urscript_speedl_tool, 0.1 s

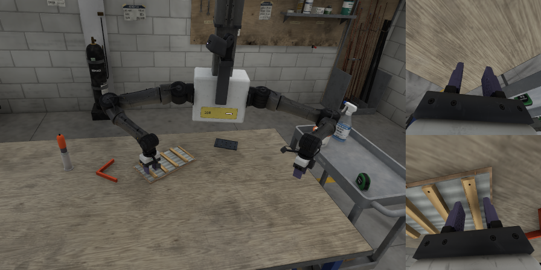R -219 925 1078, 0 100 0, -73 0 -68, 39. L 517 801 958, 0 100 0, 67 0 74, 39. Base. Camera 969, 4 54 84, 100 -6 0

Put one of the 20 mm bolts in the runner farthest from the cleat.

speedl(in_tool([0.027, 0.007, -0.049, 0.00, 0.00, 0.00]), a=5) # right
rq_move(149) # right
speedl(in_tool([0.000, 0.000, 0.000, 0.00, 0.00, 0.00]), a=5) # left
rq_move(149) # left
set_base([0.000, 0.000, 0.00])
